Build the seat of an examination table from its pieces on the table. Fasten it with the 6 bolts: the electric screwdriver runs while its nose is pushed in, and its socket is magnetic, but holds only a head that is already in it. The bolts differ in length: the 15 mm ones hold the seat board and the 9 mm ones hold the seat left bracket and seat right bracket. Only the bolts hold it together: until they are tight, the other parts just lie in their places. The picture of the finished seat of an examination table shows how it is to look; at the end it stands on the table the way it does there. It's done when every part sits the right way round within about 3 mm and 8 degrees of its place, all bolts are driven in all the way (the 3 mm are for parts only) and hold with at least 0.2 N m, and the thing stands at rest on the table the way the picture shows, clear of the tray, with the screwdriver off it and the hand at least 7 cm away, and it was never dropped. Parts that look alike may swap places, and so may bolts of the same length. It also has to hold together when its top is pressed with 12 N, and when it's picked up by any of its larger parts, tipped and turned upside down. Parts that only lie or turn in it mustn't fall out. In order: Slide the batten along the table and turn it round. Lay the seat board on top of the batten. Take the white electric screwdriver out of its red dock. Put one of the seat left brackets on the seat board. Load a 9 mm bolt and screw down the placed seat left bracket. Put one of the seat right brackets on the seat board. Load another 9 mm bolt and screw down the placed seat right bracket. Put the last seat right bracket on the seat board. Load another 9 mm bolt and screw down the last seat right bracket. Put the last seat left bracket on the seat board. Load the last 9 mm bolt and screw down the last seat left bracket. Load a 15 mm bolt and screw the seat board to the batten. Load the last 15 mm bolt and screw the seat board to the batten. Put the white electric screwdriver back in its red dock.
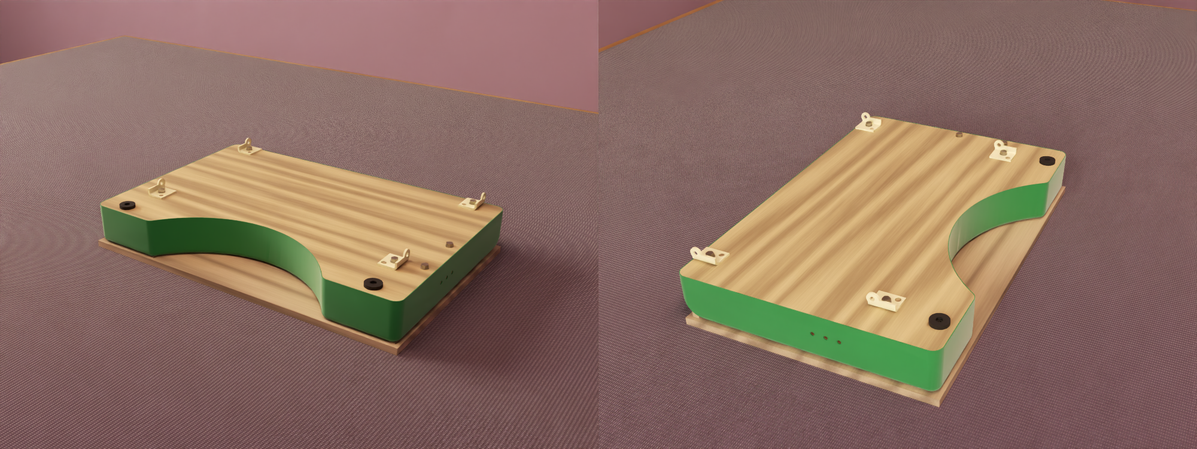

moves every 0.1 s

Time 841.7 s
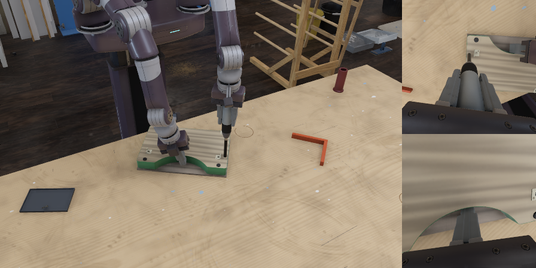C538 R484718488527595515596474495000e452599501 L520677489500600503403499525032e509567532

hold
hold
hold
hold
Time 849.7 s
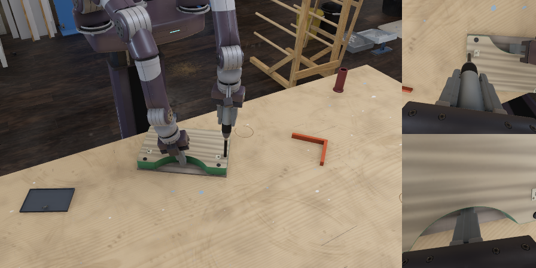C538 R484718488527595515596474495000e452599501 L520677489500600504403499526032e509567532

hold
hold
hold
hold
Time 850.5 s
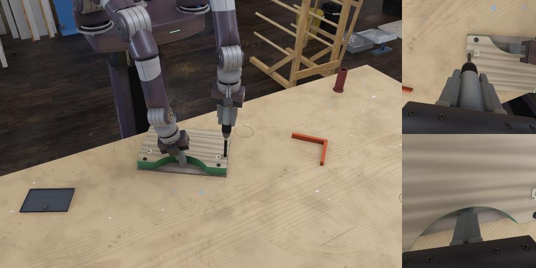C538 R484718488527595515596474495000e452599501 L520677489500600504403499526032e509567532

hold
hold
hold
hold
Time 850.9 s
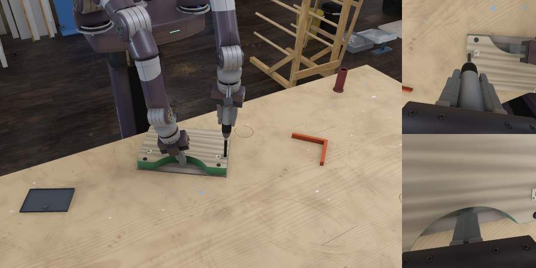C538 R484718488527595515596474495000e452599501 L520677489500600504403499525032e509567532

hold
hold
hold
hold
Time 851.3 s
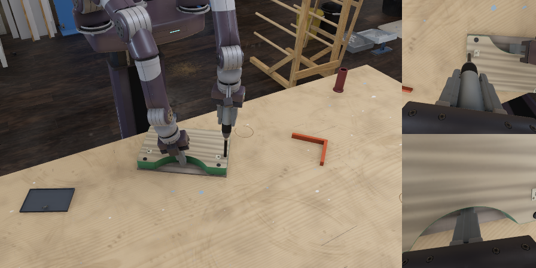C538 R484718488527595515596474495000e452599501 L520677489500600504403499526032e509567532

hold
hold
hold
hold
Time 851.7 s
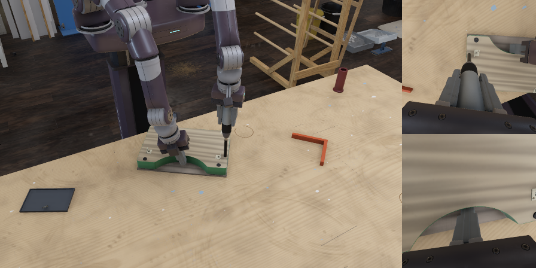C538 R484718488527595515596474495000e452599501 L520677489500600504403499525032e509567532

hold
hold
hold
hold
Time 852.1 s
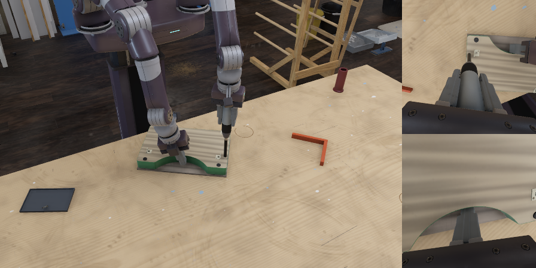C538 R484718488527595515596474495000e452599501 L520677489500600504403499526032e509567532

hold
hold
hold
hold
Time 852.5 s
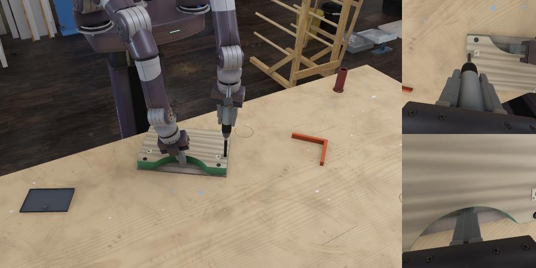C538 R484718488527595515596474495000e452599501 L520677489500600504403499525032e509568532

hold
hold
hold
hold
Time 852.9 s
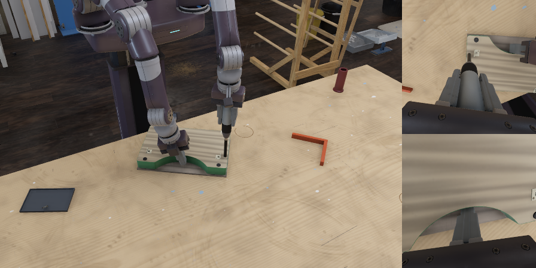C538 R484718488527595515596474495000e452599501 L520677489500600504403499526032e509567532

hold
hold
hold
hold
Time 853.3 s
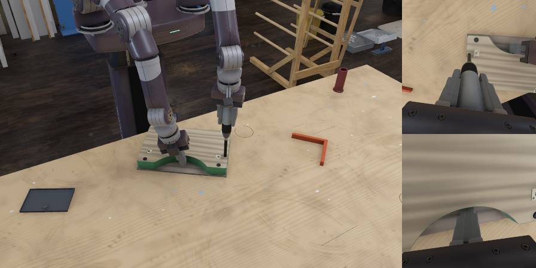C538 R484718488527595515596474495000e452599501 L520677489500600504403499525032e509567532

hold
hold
hold
hold
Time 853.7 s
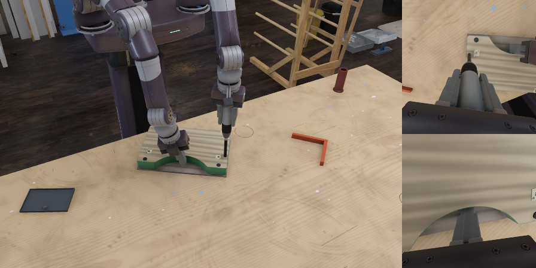C538 R484718488527595515596474495000e452599501 L520677489500600504403499525032e509568532

hold
hold
hold
hold
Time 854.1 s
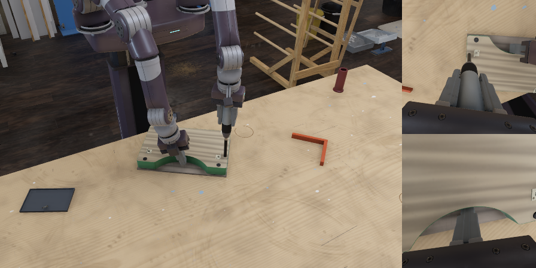C538 R484718488527595515596474495000e452599501 L520677489500600504403499525032e509567532

hold
hold
hold
hold
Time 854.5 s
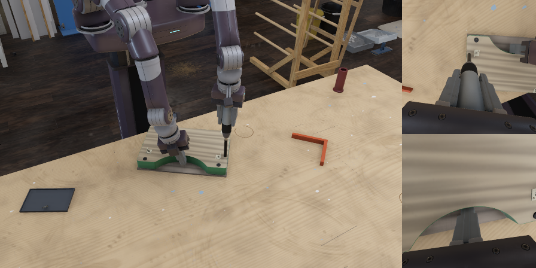C538 R484718488527595515596474495000e452599501 L520677489500600504403499525032e509568532

hold
hold
hold
hold
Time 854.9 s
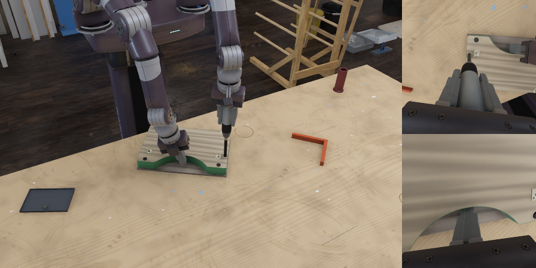C538 R484718488527595515596474495000e452599501 L520677489500600504403499525032e509568532

hold
hold
hold
hold
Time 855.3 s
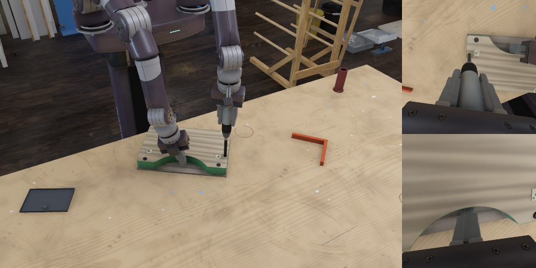C538 R484718488527595515596474495000e452599501 L520677489500600504403499525032e509568532

hold
hold
R500506507
hold
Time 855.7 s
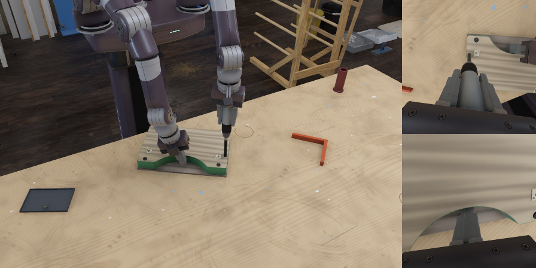C538 R484718488527595515596474495000e452599501 L520677489500600504403499525032e509568532

hold
hold
hold
hold
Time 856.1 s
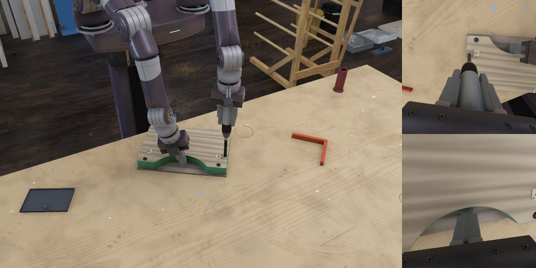C538 R484718488527595515596474495000e452599501 L520677489500600504403499526032e509568532

hold
hold
hold
hold
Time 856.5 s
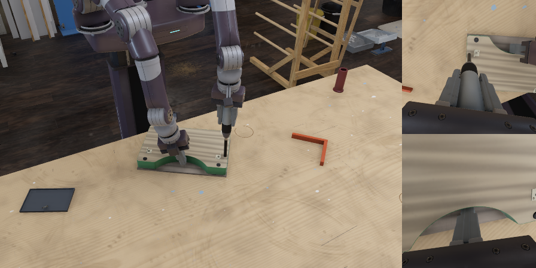C538 R484718488527595515596474495000e452599501 L520677489500600504403499526032e509568532

hold
hold
hold
hold
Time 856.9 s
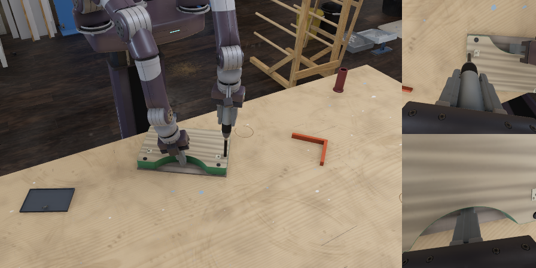C538 R484718488527595515596474495000e452599501 L520677489500600504403499526032e509568532

hold
hold
hold
hold
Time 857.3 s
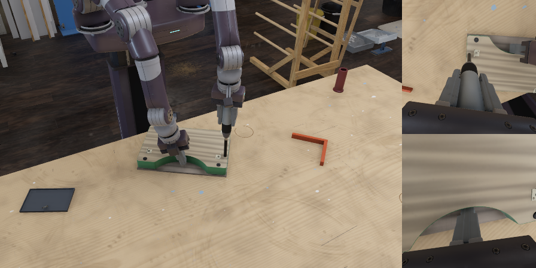C538 R484718488527595515596474495000e452599501 L520677489500600504403499526032e509568532

hold
hold
hold
hold
